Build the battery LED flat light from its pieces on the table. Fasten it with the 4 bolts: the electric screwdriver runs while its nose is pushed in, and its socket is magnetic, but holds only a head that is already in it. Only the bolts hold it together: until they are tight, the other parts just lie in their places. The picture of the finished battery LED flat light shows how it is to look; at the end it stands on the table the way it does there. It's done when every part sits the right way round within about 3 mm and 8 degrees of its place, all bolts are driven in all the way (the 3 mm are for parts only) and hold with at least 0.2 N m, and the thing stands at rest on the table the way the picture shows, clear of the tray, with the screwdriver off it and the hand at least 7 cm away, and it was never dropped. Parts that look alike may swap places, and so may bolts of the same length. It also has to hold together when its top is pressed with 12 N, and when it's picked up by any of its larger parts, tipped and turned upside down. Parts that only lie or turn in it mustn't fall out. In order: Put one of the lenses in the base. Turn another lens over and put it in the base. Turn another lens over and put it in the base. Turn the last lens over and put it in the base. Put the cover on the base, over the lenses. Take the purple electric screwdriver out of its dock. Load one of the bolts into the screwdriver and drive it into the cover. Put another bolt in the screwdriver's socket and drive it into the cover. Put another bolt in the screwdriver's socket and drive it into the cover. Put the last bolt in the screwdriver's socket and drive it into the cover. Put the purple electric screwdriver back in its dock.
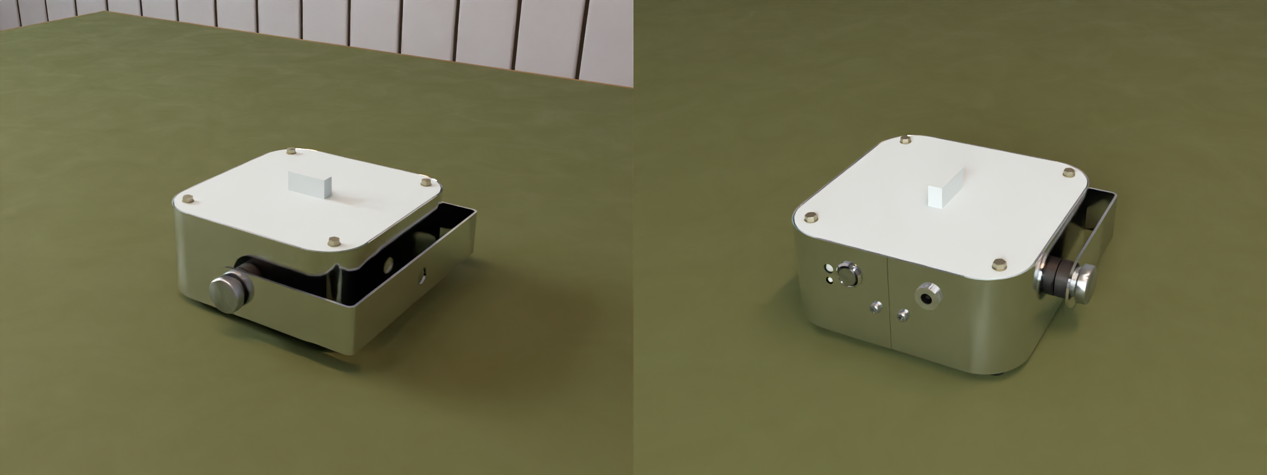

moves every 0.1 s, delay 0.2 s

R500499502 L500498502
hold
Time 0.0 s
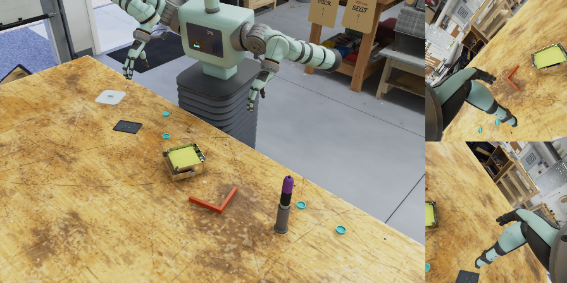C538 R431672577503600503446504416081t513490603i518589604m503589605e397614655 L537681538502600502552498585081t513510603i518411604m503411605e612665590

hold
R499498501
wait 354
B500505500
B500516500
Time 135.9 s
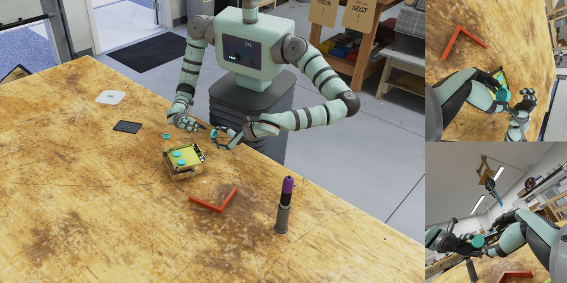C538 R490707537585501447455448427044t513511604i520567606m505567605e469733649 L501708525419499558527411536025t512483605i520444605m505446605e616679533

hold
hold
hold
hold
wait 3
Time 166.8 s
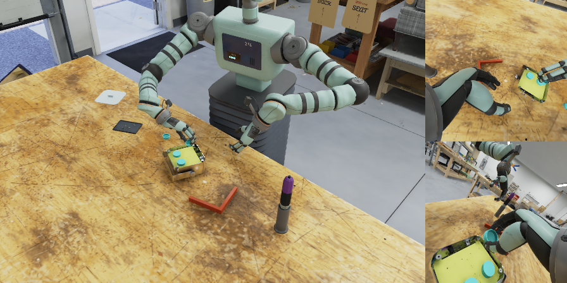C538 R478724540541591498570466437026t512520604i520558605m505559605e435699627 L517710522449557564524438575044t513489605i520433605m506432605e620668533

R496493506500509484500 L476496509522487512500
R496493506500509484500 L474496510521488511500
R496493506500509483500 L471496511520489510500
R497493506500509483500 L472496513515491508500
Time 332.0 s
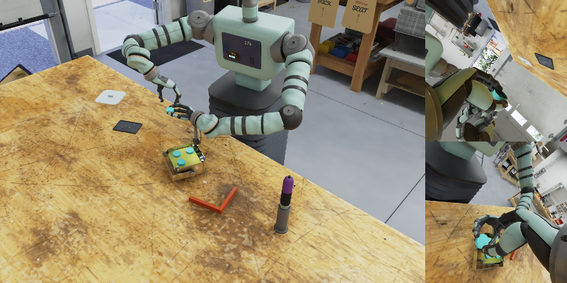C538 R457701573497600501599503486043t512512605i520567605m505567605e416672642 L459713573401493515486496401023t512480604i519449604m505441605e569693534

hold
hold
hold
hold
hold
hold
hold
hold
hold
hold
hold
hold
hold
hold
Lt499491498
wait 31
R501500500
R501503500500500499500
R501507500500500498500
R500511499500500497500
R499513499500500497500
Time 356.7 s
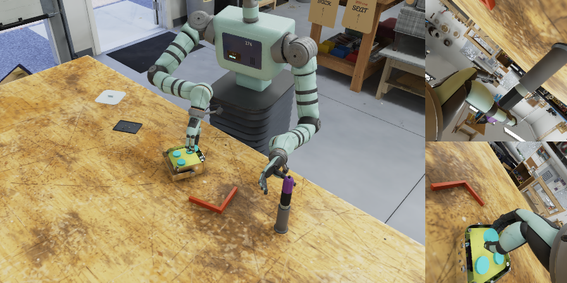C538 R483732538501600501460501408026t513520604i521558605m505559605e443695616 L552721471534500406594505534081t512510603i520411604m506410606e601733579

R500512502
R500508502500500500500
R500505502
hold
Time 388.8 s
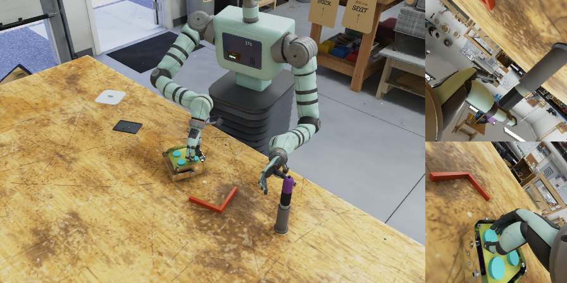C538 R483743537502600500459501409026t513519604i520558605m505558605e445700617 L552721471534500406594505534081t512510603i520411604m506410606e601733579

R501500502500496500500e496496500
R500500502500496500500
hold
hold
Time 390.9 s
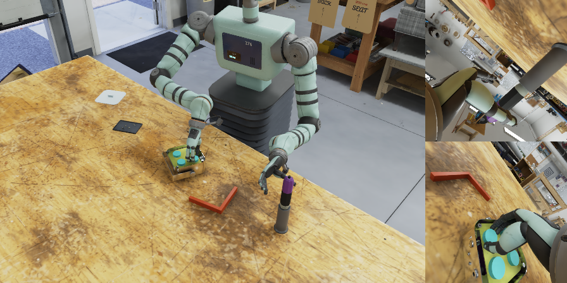C538 R483743537502600500460501408028t513518604i520559606m505559605e445699617 L552721471534500406594505534081t512510603i520411604m506410606e601733579

Rt500496500i500504500m500504500
Ri500505500m500505500
hold
hold
hold
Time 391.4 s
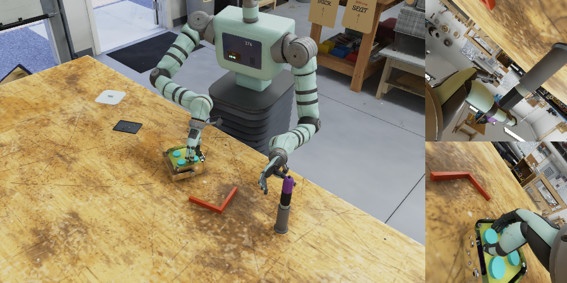C538 R483743537502600500460501408037t513514604i520564606m505564605e445699617 L552721471534500406594505534081t512510603i520411604m506410606e601733579

R500496501
R500494501
R500489501
R500483502
R500480503
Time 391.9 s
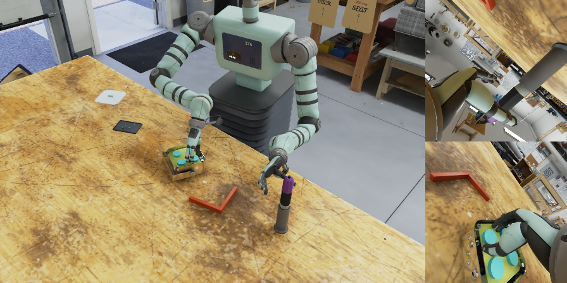C538 R483742537502600500460501408039t513514604i520565606m505565605e444699617 L552721471534500406594505534081t512510603i520411604m506410606e601733579

R500480502
R500483501
R501489501
R501494501
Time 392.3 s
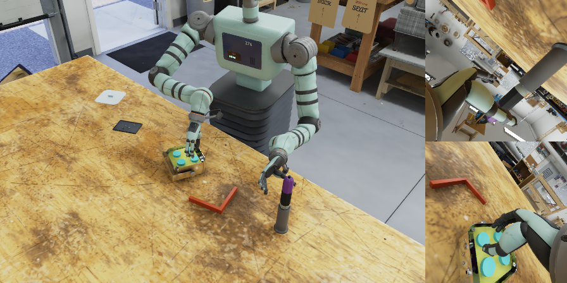C538 R483735537502600500460501408039t513514604i520565606m505565605e443696616 L552720471534500406594505534081t512510603i520411604m506410606e601733579

hold
hold
hold
hold
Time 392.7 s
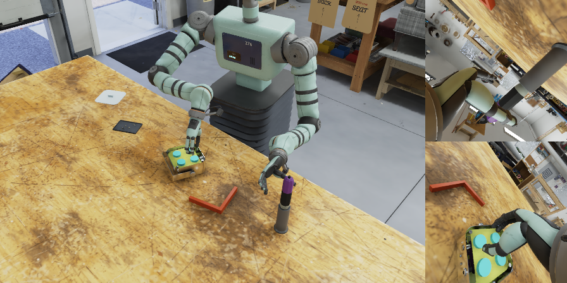C538 R483732537502600500460501408039t513514604i520565606m505565605e443695616 L552721471534500406594505534081t512510603i520411604m506410606e601733579

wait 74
Rt500499500i500501500m500499500
Rt500494501i499507501m499492497
Rt500486501i496515500m499479483
Rt500480500i494520499m499474467
Rt500482498i495517497m500481464
Ri496509498m501492475
Rm501499490
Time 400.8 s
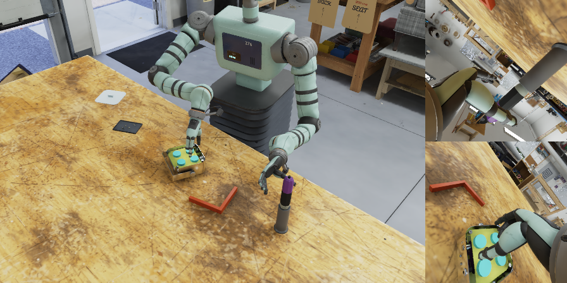C538 R483732537502600500460501408052t513497605i516584606m504540581e443695616 L552721471534500406594505534081t512510603i520411604m506410606e601733579

Rm501500496
Rt500499500m500500498
hold
hold
hold
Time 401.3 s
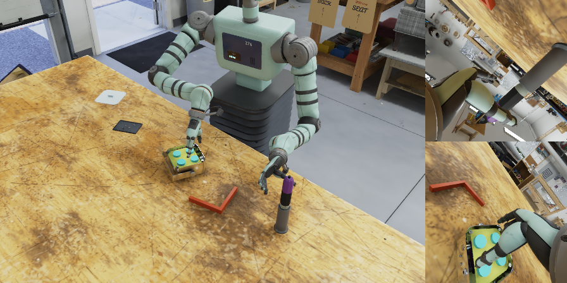C538 R483732537502600500460501408061t512489603i513589604m505537563e443695616 L552721471534500406594505534081t512510603i520411604m506410606e601733579

hold
R498499503t500501500i500499500
R495499506500501500500
R491499511500502500500t500504501i500495501
R486499518500504500500t500504501
R481499524500506500500t500508501i500491501e484502518
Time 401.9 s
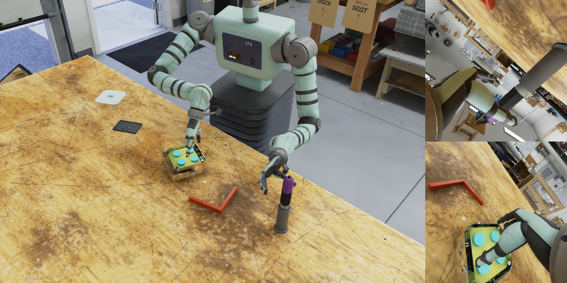C538 R482732538502600500460501409059t513491603i513587604m505537562e443695617 L552721471534500406594505534081t512510603i520411604m506410606e601733579

R477499529500507500500
R475499532500507500500t500510500i500494500
R473500533501507500500t500509500i500494500
R471500533501508500500t500507500i500494500
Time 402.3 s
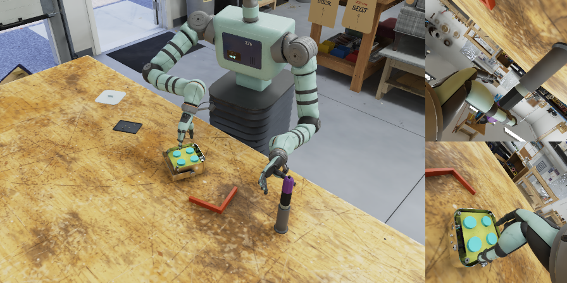C538 R473733549502600500452501412046t513499605i513578605m505537562e436697625 L552720471534500406594505534081t512510603i520411604m506410606e601733579

R469500534501509500500t500504500i500494500e480498531
R469500536501510500500t500503500i500494500
R470498537501511500500t500503500i500494500
R470498537501512501500t500503500i500495500
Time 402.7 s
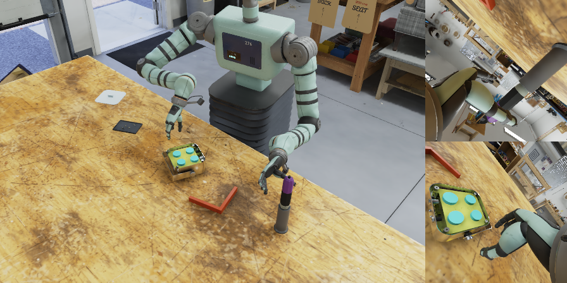C538 R461733564503600500441501419035t513507605i513571605m505537562e427697639 L552721471534500406594505534081t512510603i520411604m506410606e601733579

R470499538501513501500t500503500
R470500539501513500500t500504500
R469500539501513500500t500503500i500496500e487485538
R469499540501513500500t501513498i501486498m500500498
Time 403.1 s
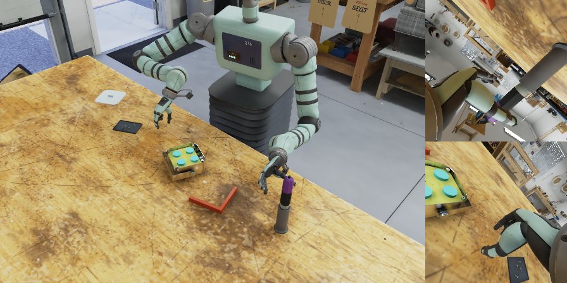C538 R448733580503600499428501431029t513510605i513566605m505537562e421695655 L552720472534500406594505534081t512510603i520411604m506410606e601733579

R468497540501514500500t501522495i502478494m500500497
R468497539501514500500t500499500i500504500m500500501
R468497537501514500500m500500502
R469498537501513500500m500500502
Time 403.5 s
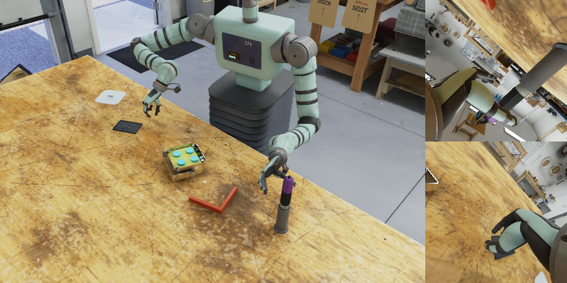C538 R434733597503600499415502447005t513525602i514550602m505537560e416688673 L552720472534500406594505534081t512510603i520411604m506410606e601733579

R471500538501513500500i499506501
R471500539500513501500
R469500539500513501500
R468501538501513500500
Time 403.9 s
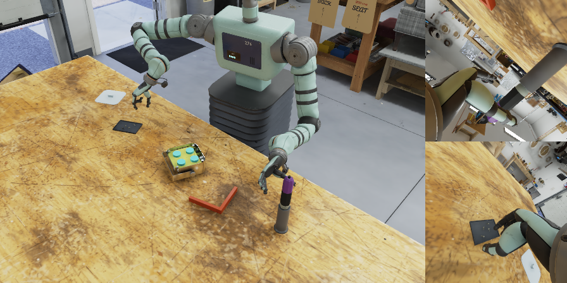C538 R421733614503600499406503465025t513514604i513565605m505537562e416676689 L552720472534500406594505534081t512510603i520411604m506410606e601733579

R468503539501514500500
R468503539501513500500
R469504540501513500500
R470504540500513500500
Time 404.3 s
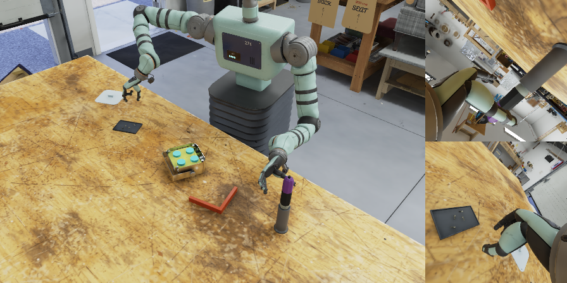C538 R407734631503600499401503484025t513513604i513566605m505537562e419660701 L552720472534500406594505534081t512510603i520411604m506410606e601733579

R470504538500512500500
R468504538500511500500
R468502540501510500500
R468500540501510500500
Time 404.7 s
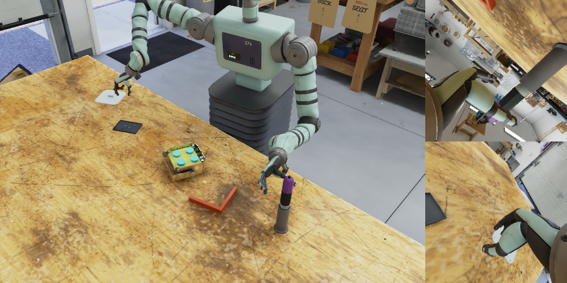C538 R394737648504600498400504503025t513513604i513566605m505537562e423645705 L552720472534500406594505534081t512510603i520411604m506410606e601733579

R467500539500509500500
R468502537500509501500
R472503536501508501500
R480506528501506500500
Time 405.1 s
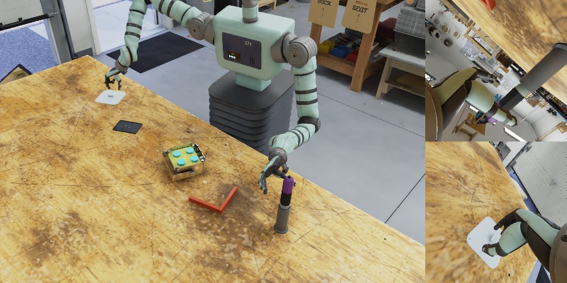C538 R379738665504600498402504517025t513513604i513566605m505537562e426637704 L552720472534500406594505534081t512510603i520411604m506410606e601733579

R491513515500504500500
R498513505
R501506501
hold
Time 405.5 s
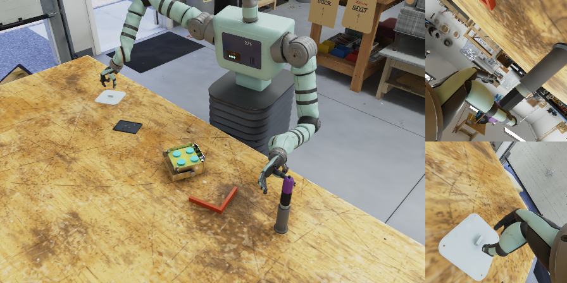C538 R371743675504600498403505525025t513513604i513566605m505537562e425640705 L551720472534500406594505534081t512510603i520411604m506410606e601733579

hold
R501498500
hold
hold
hold
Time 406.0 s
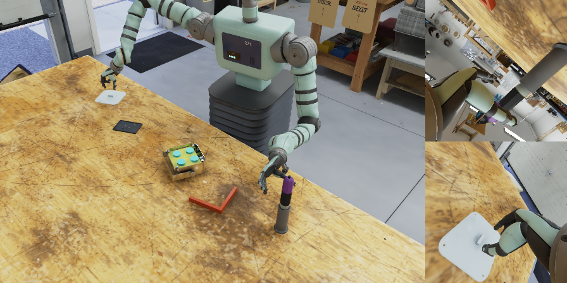C538 R371745675504600498403504525025t513513604i513566605m505537562e425642706 L552720472534500406594505534081t512510603i520411604m506410606e601733579

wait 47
R501501500
R500505500
R499510500
R499515500
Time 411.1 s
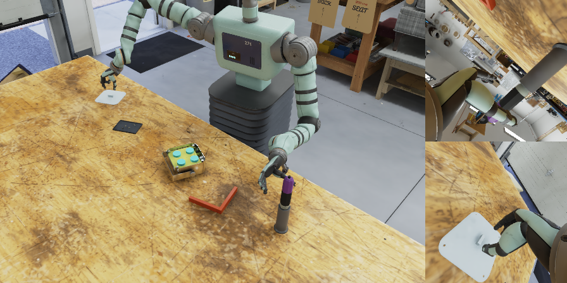C538 R371745675504600498403504525025t513513604i513566605m505537562e424642706 L552720472534500406594505534081t512510603i520411604m506410606e601733579

R499516500
R500513500501500501500
R501509500
R501506500
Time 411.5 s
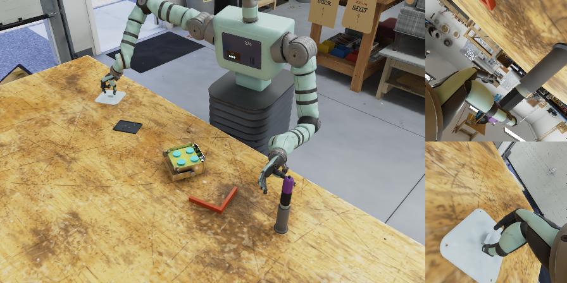C538 R370752675504600498403504525025t513513604i513566605m505537562e423650707 L551720472534500406594505534081t512510603i520411604m506410606e601733579

R501503500
R502501501
R502500501
hold
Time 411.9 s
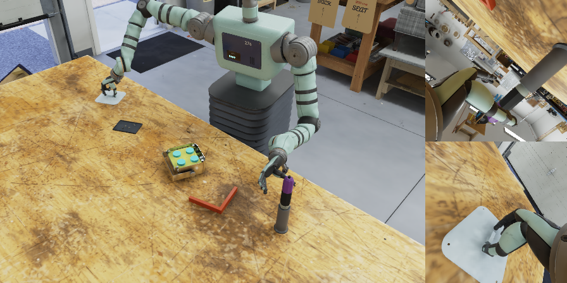C538 R370755675503600499403504525025t513513604i513566605m505537562e423654708 L552720472534500406594505534081t512510603i520411604m506410606e601733579

Rt500503500i500498500
Rt500506500i500495500
hold
Rt500505500i500495500
Rt500504500i500494500
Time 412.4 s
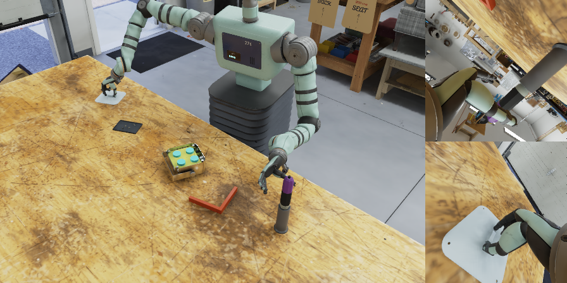C538 R370755675503600499403503525021t513516604i512564605m505537562e423654708 L552720472534500406594505534081t512510603i520411604m506410606e601733579

Rt500504500
Rt500499500i500494500
Ri501493500
Ri501493500
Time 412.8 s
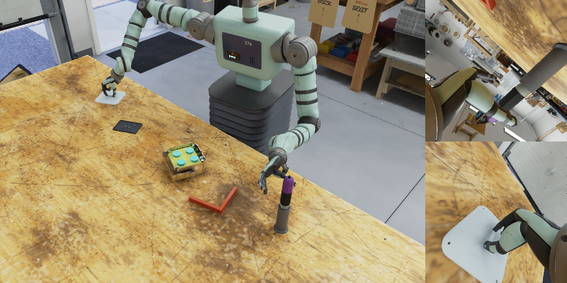C538 R370755675503600499403503525016t513519605i512560606m505537562e423654708 L552720472534500406594505534081t512510603i520411604m506410606e601733579

Ri501493500
Ri501492499
Rt500502500i500496499
Rt500506499i500492498m500500499
Rt500510498i501489496m500500497
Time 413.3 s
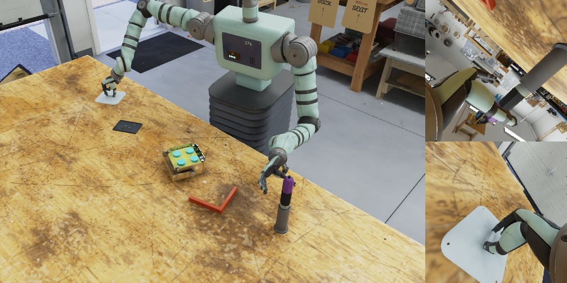C538 R370755675503600499403503525015t513518605i513554606m505537562e423654708 L552720472534500406594505534081t512510603i520411604m506410606e601733579

R502500500t501512498i502487496
Rt501511498m500500497
Rm500500497
hold
Rm500500497
hold
Rm500500498
Rm500500498
Rm500500498
